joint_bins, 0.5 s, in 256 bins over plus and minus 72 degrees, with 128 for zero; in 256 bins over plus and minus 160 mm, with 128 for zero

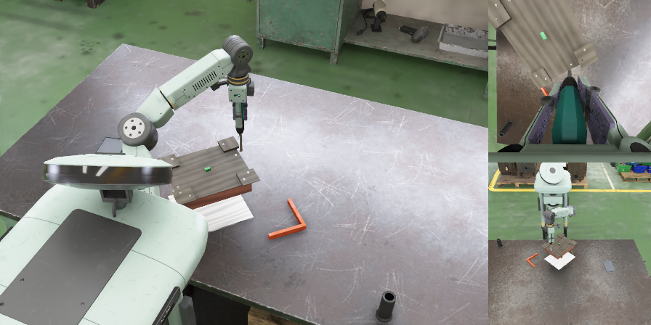R joints -39 119 77 70 66 110 -145, 773 -7 346, 0 -1 -100, 95 30 0, 27. Torso joints 616. Base. Camera -470 -560 1448, 67 29 -69, 39 -92 -1

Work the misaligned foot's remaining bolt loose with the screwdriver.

129 129 136 110 130 129 109 0 128 128 128 128
